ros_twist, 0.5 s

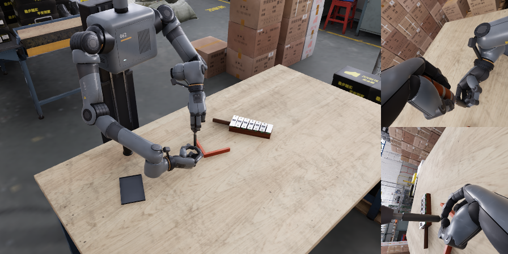R 548 -74 92, -32 94 8, 82 32 -47, 0, tips 18 39 107, 24 53 108, 6 45 66, -13 42 58. L 550 -82 219, -3 2 -100, -76 65 4, 21, tips 17 -26 123, 25 -63 125, 6 -64 125, -14 -43 56. Base. Camera 1246 -891 991, -53 60 -59, 75 66 -1

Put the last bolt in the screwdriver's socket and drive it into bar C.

right_twist: {linear: {x: 0.000, y: 0.000, z: 0.000}, angular: {x: 0.00, y: 0.00, z: 0.00}}
right_gripper: {position: 0.000}
right_thumb: {thumb_x: 0.000, thumb_y: 0.000, thumb_z: 0.000}
right_index: {index_x: 0.000, index_y: 0.000, index_z: 0.000}
right_middle: {middle_x: 0.000, middle_y: 0.000, middle_z: 0.000}
right_ring: {ring_x: 0.000, ring_y: 0.000, ring_z: 0.000}
left_twist: {linear: {x: 0.001, y: 0.005, z: -0.003}, angular: {x: 0.00, y: 0.00, z: 0.00}}
left_gripper: {position: 0.006}
left_thumb: {thumb_x: 0.000, thumb_y: 0.000, thumb_z: 0.000}
left_index: {index_x: 0.000, index_y: 0.000, index_z: 0.000}
left_middle: {middle_x: 0.000, middle_y: 0.000, middle_z: 0.000}
left_ring: {ring_x: 0.000, ring_y: 0.000, ring_z: 0.000}
cmd_vel: {linear: {x: 0.000, y: 0.000}, angular: {z: 0.000}}
